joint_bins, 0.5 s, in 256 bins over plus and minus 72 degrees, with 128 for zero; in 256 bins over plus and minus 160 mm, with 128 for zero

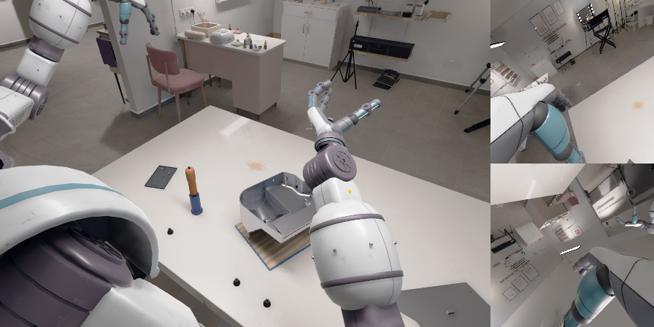R joints 31 51 -21 124 -4 -21 -48, 720 -261 553, 90 -24 38, 29 95 -8, 119, tips 21 -14 152, 30 130 154, 6 130 154. L joints 69 55 -15 93 58 -102 11, 691 522 600, 0 0 -100, -100 0 0, 119, tips 21 14 152, 30 -130 154, 6 -130 154. Torso joints 560. Base. Camera 16 -441 884, 63 46 -63, 58 -81 -1

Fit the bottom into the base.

112 126 134 134 157 84 158 255 128 128 128 128 128 128 128 128 128 128 128 128 128 128 128 128 255 128 128 128 128 128 128 128 128 128 128 128 128 128
